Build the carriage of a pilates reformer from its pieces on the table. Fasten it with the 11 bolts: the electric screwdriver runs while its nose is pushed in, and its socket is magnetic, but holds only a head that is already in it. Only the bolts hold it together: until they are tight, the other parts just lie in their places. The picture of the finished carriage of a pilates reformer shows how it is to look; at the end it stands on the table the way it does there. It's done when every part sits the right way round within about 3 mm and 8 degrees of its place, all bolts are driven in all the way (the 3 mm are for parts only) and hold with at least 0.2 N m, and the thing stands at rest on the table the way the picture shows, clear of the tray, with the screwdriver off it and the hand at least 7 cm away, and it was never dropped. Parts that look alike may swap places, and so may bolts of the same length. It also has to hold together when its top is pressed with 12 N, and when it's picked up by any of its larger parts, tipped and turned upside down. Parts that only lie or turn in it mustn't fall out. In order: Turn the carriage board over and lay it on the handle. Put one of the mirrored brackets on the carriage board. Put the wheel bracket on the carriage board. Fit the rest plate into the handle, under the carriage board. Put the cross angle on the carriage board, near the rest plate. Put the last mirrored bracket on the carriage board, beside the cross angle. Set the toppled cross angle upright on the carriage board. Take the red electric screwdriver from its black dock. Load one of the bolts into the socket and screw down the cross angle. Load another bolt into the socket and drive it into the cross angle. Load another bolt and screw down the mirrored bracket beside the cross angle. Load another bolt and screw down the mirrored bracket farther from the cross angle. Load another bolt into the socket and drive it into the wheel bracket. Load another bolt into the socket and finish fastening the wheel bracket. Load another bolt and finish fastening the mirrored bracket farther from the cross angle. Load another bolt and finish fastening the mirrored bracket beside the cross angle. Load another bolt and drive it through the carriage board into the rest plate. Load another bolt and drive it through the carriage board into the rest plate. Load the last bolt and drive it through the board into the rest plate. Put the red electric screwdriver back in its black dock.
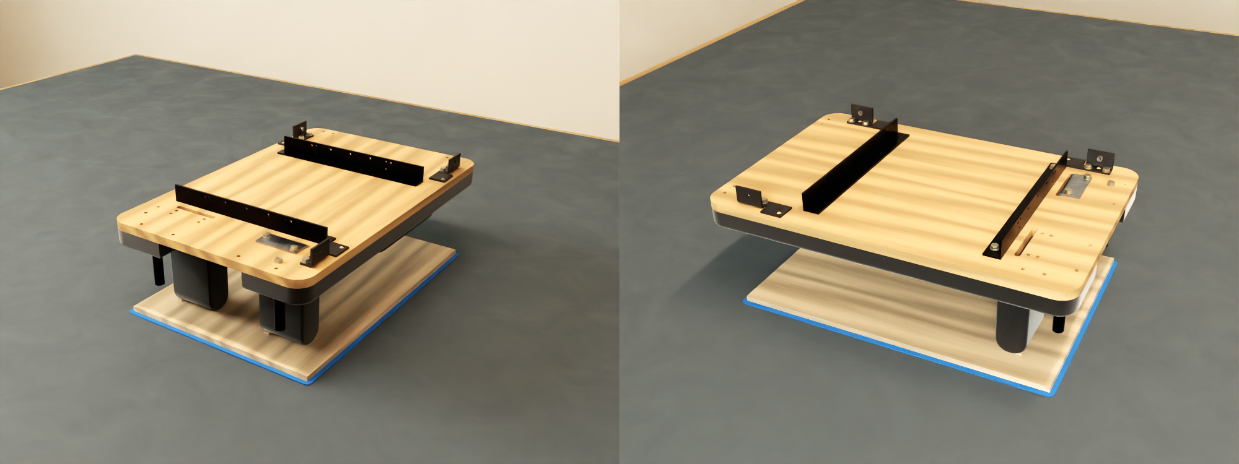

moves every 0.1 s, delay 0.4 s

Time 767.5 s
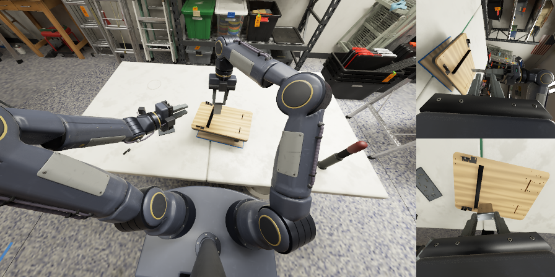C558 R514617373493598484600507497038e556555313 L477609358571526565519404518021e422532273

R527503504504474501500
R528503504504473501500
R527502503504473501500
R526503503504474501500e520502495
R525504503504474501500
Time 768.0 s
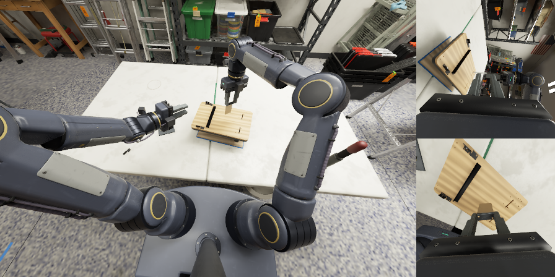C558 R528619375498599488589507545038e565554311 L477609358571526565519404518021e422532273

R524505504503475501500
R520507503503479501500
R516510502502484500500
R510512500501491500500
R504512500501496500500
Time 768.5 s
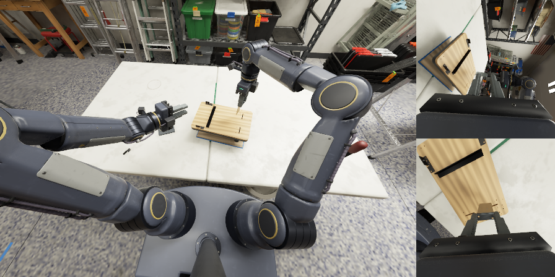C558 R544622377500600496553503585038e575554308 L477609358571526565519404518021e422532273

R501508499
hold
hold
hold
hold
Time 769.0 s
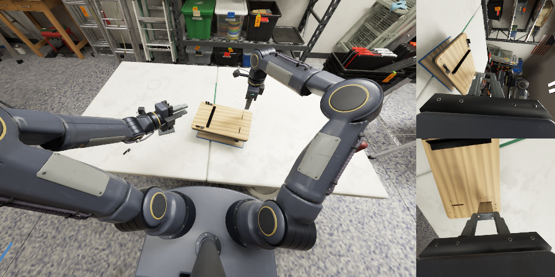C558 R551627378500600499530501595038e580555307 L477609358571526565519404518021e422532273

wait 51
R500500499
R500503499
R500505499500500499500
R500506498
R499506498
R500505500498500501500
R500505501497500501500
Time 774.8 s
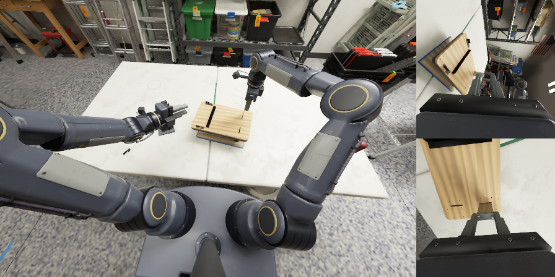C558 R551628378500600500530500596038e580556307 L477609358571526565519404518021e422532273

R501505501497500501500
R502505499
R501505499
R499504498
R500504498
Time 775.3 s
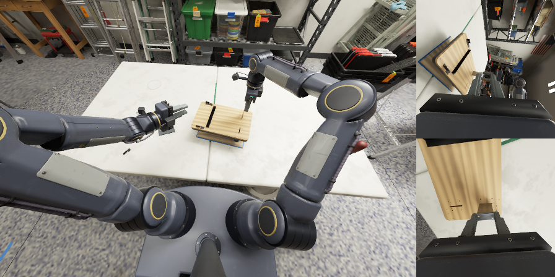C558 R551631379500600497529503596038e580557309 L477609358571526565519404518021e422532273

R501505498
hold
R500506499
hold
R500506498501500499500
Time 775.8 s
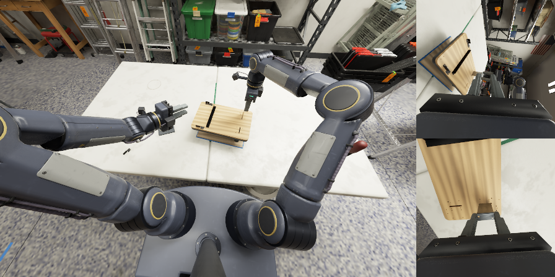C558 R551631379500600496530503595038e580558310 L477609358571526565519404518021e422532273

R500506497503500499500
R499507496503500499500
hold
R499508497
hold
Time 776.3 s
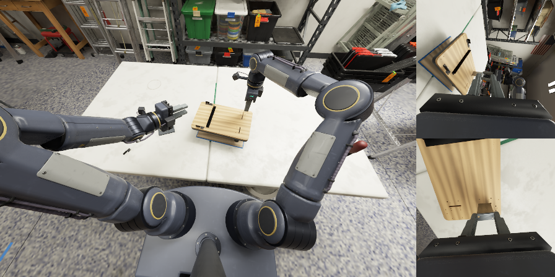C558 R551631379500600497530503596038e580558310 L477609358571526565519404518021e422532273

hold
hold
hold
hold
hold
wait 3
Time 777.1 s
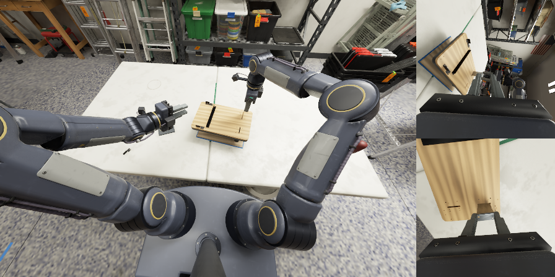C558 R551631379501600501530499595038e580556308 L477609358571526565519404518021e422532273

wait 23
R499505497
R499502497
R499499497
R499495496
R499492497
R499490499
